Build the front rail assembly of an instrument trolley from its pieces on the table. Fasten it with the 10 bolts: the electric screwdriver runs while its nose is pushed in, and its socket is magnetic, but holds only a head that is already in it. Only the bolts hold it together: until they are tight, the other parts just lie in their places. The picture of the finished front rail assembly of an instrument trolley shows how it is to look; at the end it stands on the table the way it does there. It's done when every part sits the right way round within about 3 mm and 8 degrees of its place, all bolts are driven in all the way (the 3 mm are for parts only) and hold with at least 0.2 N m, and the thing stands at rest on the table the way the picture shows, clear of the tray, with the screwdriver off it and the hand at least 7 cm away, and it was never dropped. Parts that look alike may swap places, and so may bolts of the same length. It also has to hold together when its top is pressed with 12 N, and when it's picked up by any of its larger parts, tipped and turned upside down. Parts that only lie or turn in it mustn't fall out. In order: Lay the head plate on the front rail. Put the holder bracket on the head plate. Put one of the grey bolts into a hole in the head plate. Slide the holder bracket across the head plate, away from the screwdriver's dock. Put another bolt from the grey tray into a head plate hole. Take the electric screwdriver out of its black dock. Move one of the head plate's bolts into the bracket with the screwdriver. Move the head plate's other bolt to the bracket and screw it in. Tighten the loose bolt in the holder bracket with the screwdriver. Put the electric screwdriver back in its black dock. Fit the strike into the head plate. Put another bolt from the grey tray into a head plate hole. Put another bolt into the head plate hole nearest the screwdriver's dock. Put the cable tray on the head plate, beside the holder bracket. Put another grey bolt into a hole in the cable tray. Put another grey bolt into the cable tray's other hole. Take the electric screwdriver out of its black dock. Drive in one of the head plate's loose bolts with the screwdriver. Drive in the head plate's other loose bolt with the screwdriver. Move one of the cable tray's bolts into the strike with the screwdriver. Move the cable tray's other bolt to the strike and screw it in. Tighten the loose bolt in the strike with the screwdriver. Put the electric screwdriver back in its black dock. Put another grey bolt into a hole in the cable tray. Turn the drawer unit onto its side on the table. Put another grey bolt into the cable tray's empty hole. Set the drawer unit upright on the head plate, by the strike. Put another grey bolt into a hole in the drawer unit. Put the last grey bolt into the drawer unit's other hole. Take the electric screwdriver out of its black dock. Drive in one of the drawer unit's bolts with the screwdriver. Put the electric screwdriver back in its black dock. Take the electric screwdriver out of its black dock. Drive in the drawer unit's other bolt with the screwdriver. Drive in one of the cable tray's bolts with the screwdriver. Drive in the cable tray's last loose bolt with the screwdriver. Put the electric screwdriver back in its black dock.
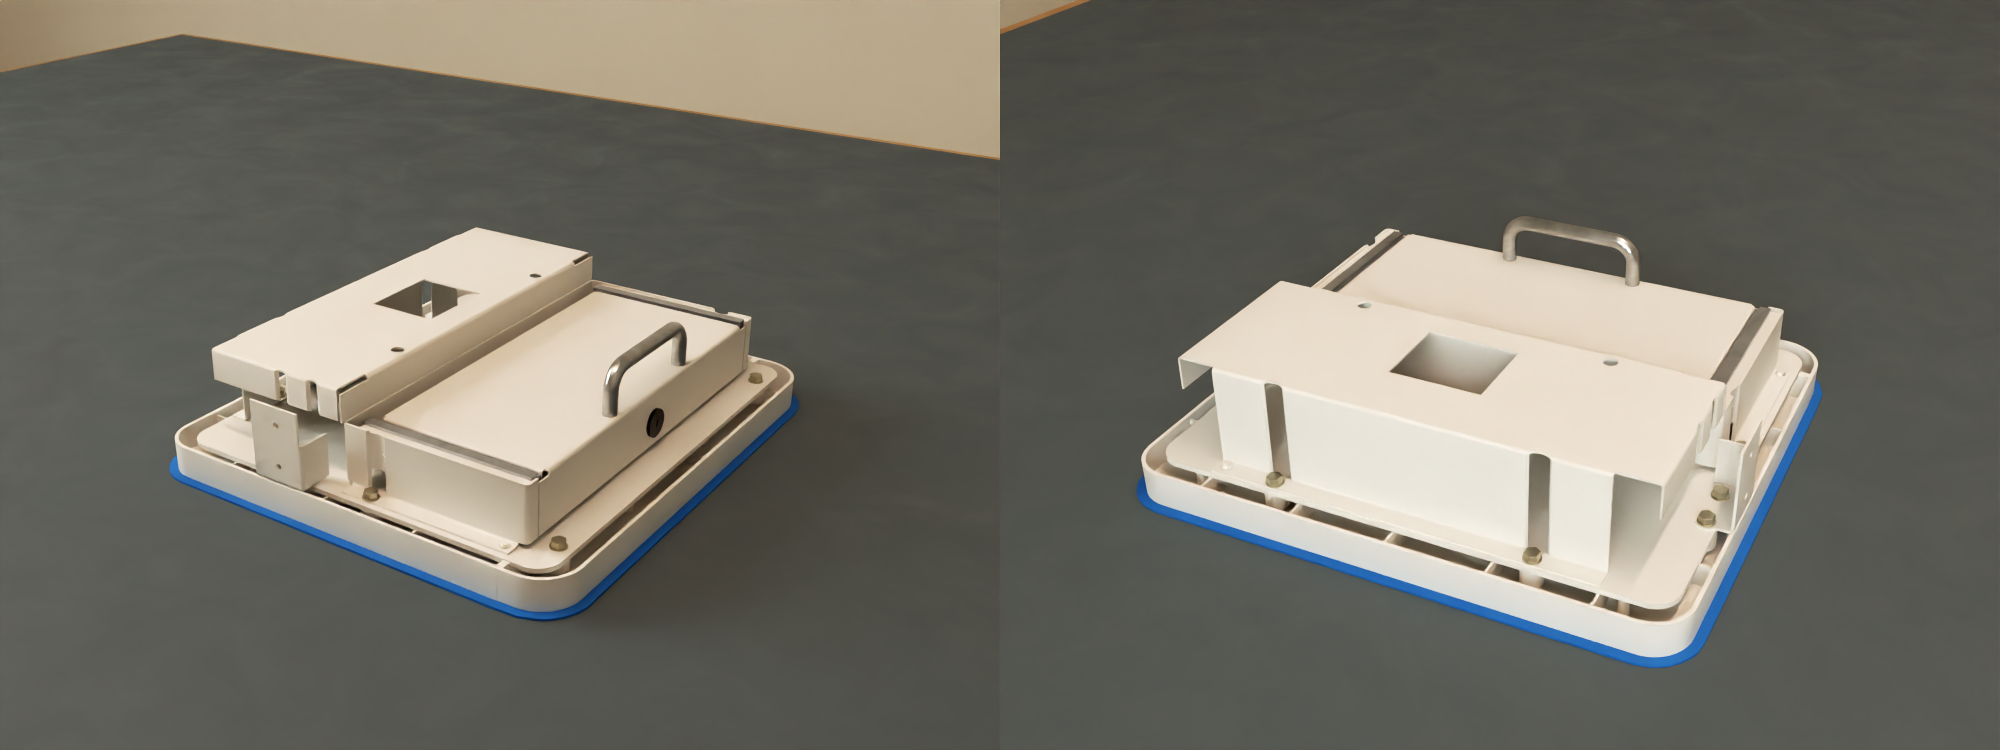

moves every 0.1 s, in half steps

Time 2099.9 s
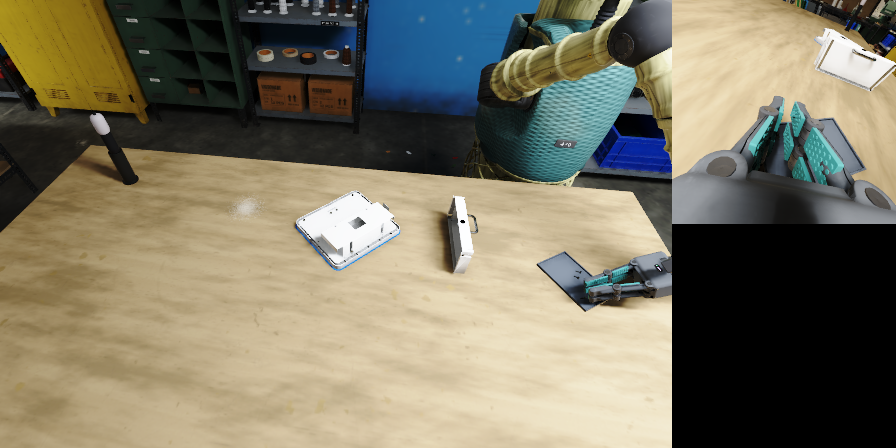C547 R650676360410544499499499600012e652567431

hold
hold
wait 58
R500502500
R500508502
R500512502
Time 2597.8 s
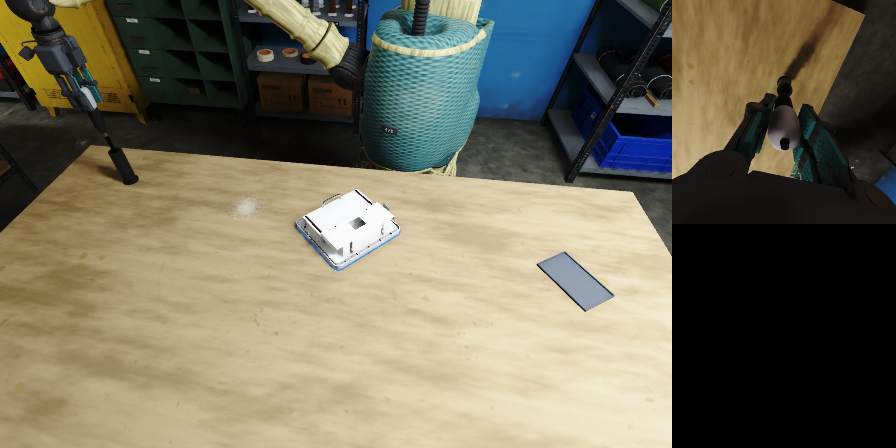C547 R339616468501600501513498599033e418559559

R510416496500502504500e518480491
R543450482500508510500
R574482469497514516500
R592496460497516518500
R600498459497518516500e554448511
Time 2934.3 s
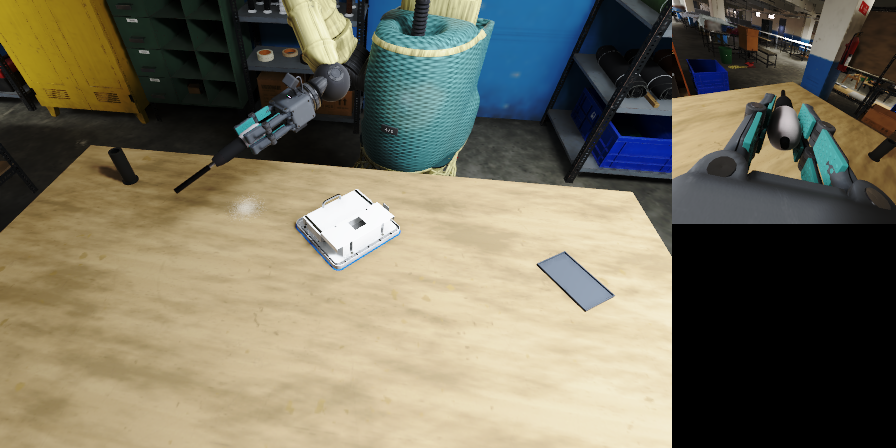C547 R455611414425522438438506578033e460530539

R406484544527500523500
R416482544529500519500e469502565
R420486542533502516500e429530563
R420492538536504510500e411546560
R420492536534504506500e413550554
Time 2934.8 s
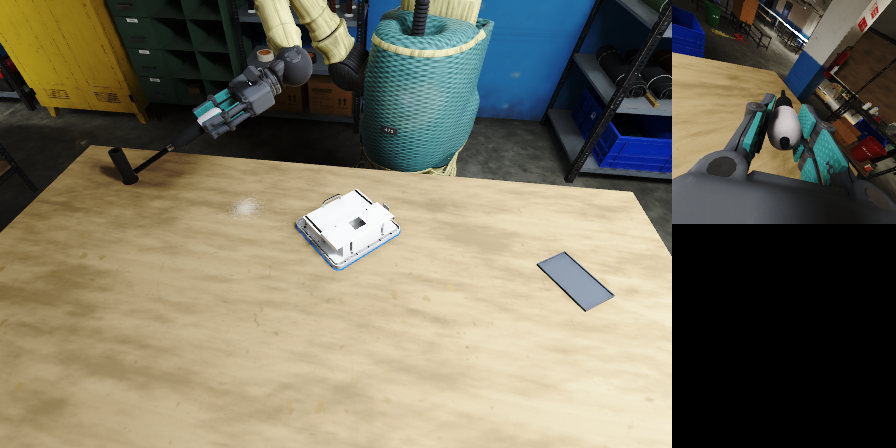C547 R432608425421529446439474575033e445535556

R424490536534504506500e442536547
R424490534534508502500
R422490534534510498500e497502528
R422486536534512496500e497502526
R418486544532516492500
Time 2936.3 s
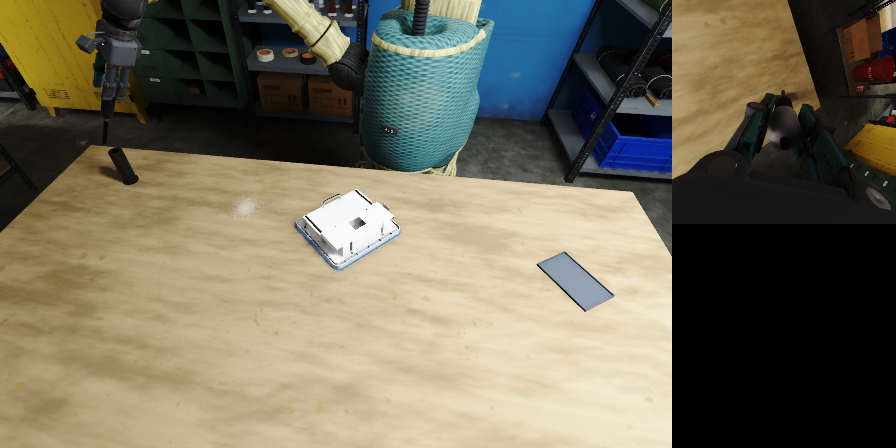C547 R365604456450587503441464573033e423552572

R439490529495510470500
R437494529496510468500
R437496529496508468500e466540492
R435498529494506468500
R434502531492506468500
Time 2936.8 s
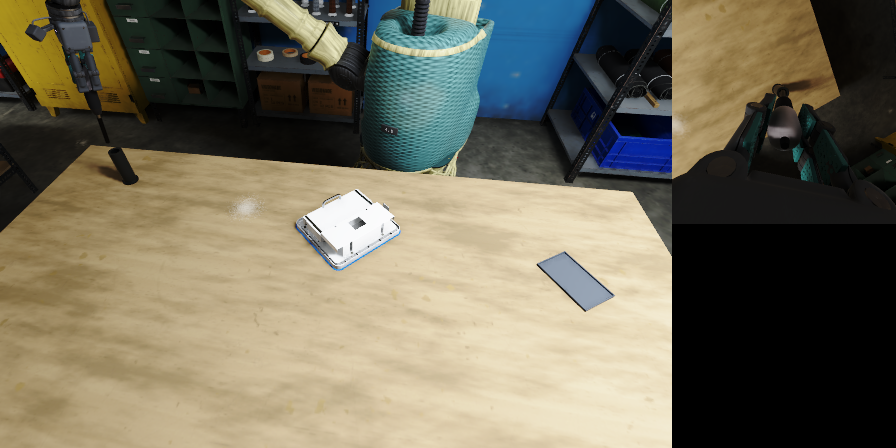C547 R347604464481598501439487578033e414563571

R441502527492504468500e479530477
R461510518495502478500
R484516507498502490500
R498512504
hold
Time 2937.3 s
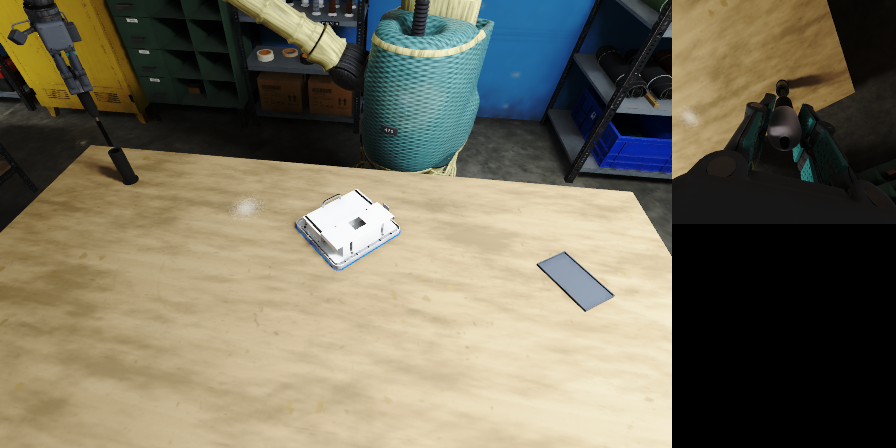C547 R339607468496600498440499580033e410569568

R502496500
hold
hold
hold
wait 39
R502506500
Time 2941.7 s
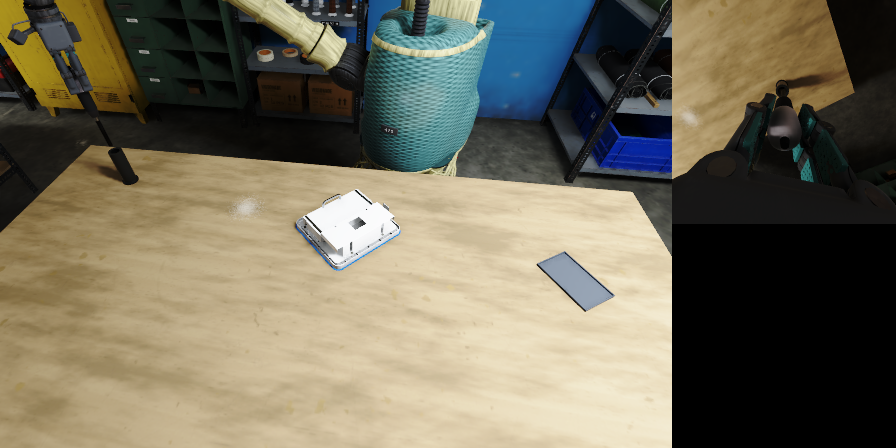C547 R339607468496600498440499580033e410569568

R504518498500500498500
R502532500
R502542500
R502552502498500500500
R502556500e483524517
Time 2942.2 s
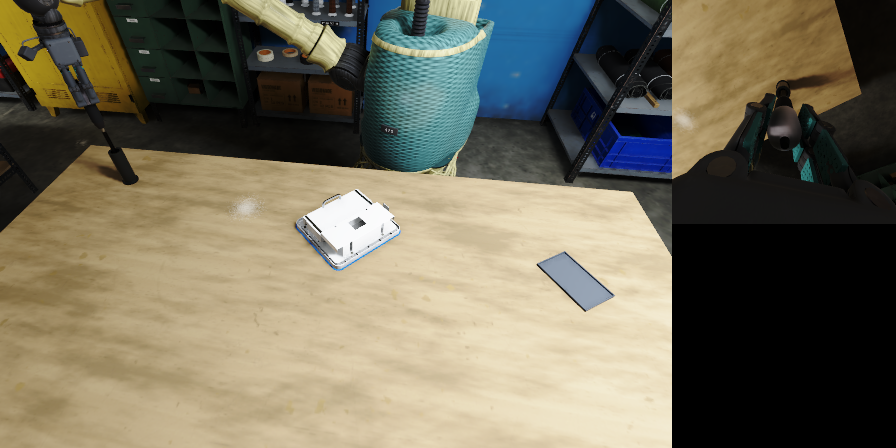C547 R339618468496600498440500580033e408572570

R502556500
R500554500
R502544500
R502532498
R502524498
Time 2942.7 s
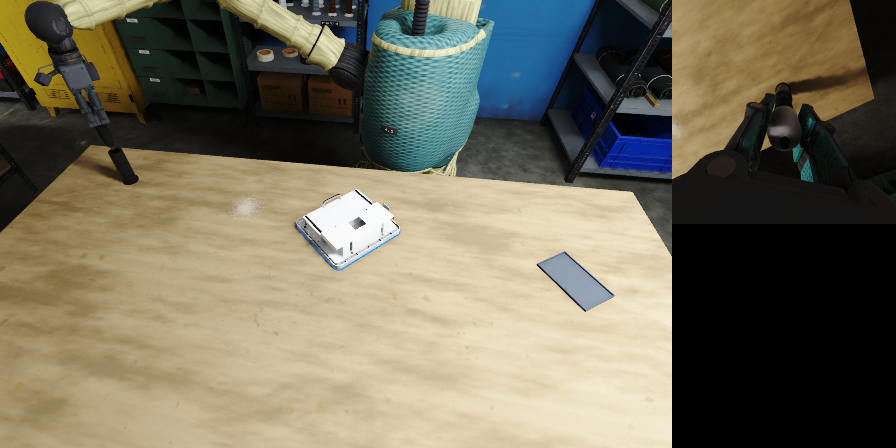C547 R339632468497600498440500580033e405577573

R502522500
R504518502
R504514502
R502508500
R502504500e494508502
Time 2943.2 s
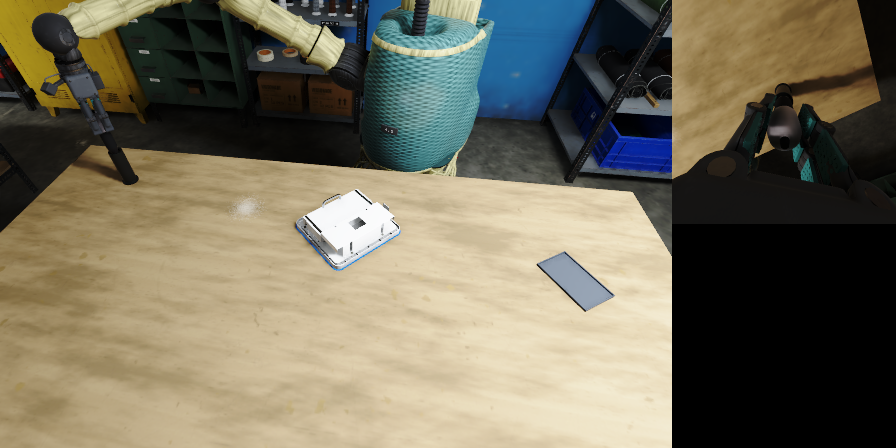C547 R339637468497600497440500580033e404578573

R502504500
R502508500
R504504500
R502500500
hold
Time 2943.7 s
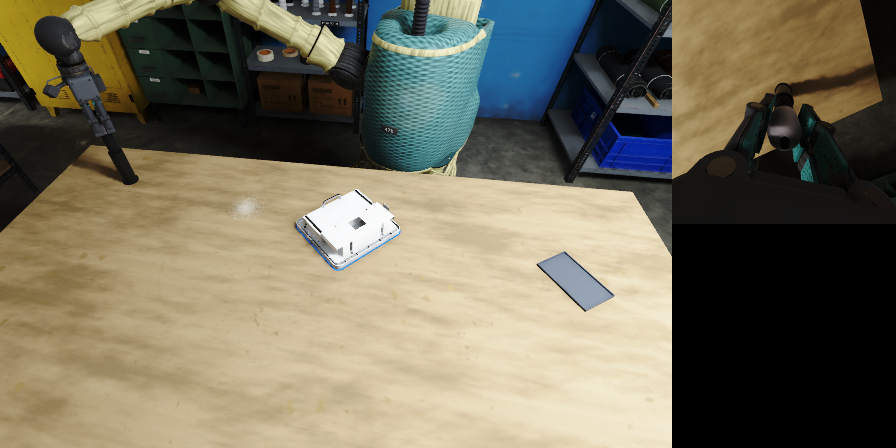C547 R340639468497600498439500580033e403579574

hold
hold
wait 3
R502502500500500500523
hold
hold
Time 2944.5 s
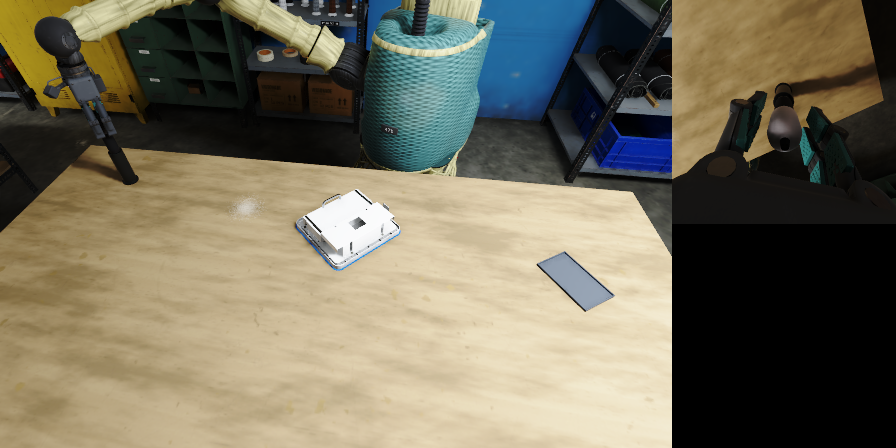C547 R340639468497600498439500580057e403580574

hold
hold
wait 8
R500490498
R500478498
R502460500
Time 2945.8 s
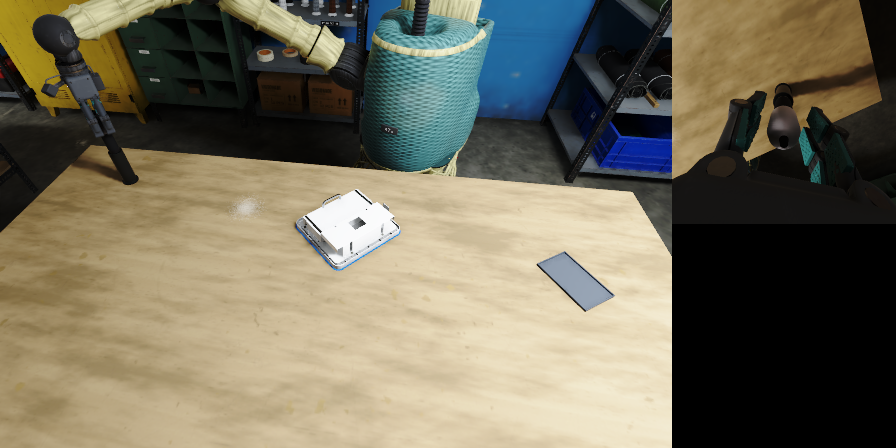C547 R339637468497600498440500580056e403579574

R504442502
R504430502e512480493
R502426500
R500438500
R502458498
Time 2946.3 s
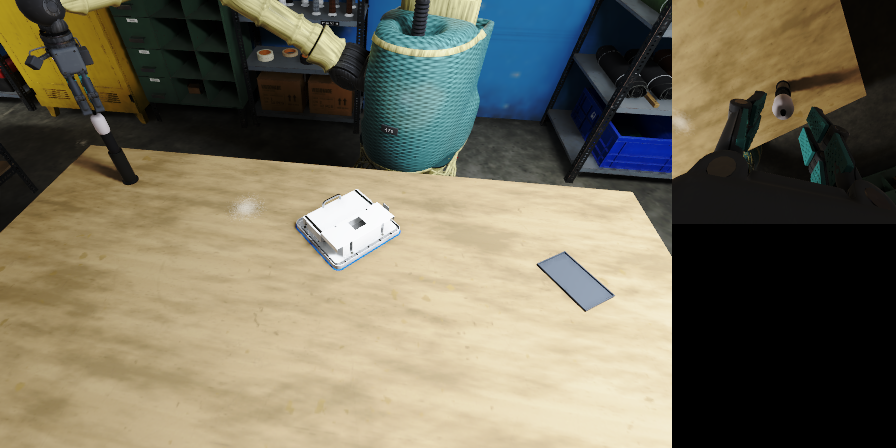C547 R340620469497600497440500580056e407573572

R502478498
hold
R500498500
hold
hold
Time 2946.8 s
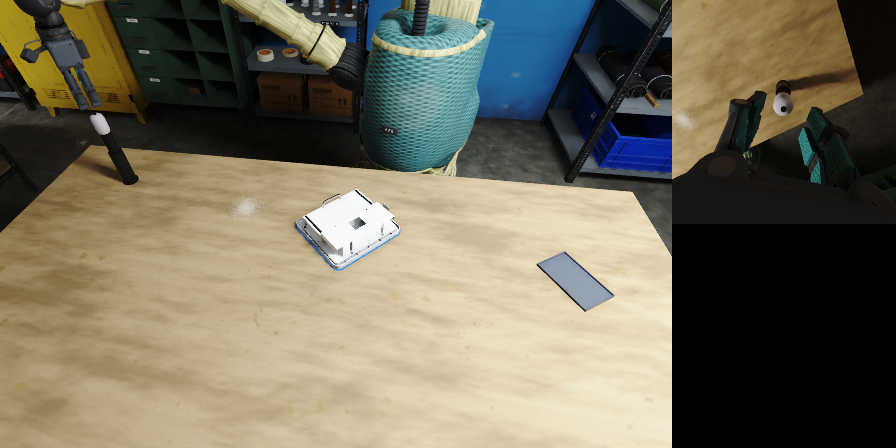C547 R339617468497600498439500580056e407572571

hold
hold
hold
hold
hold
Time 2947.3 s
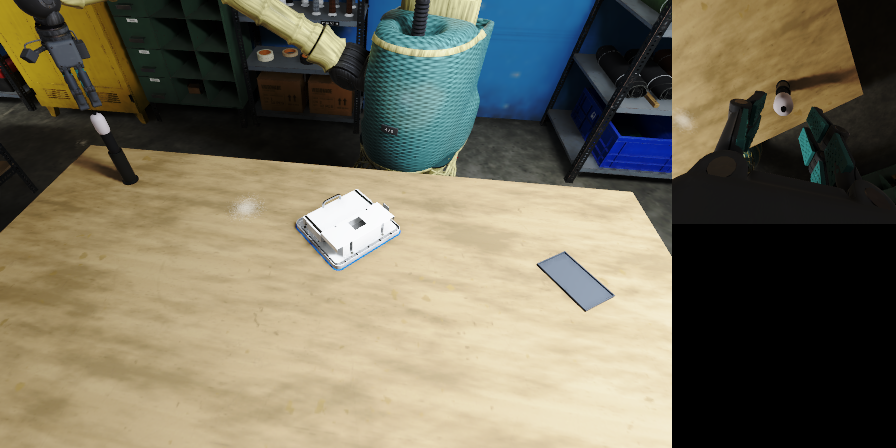C547 R340617468497600498439500580056e407572571

done
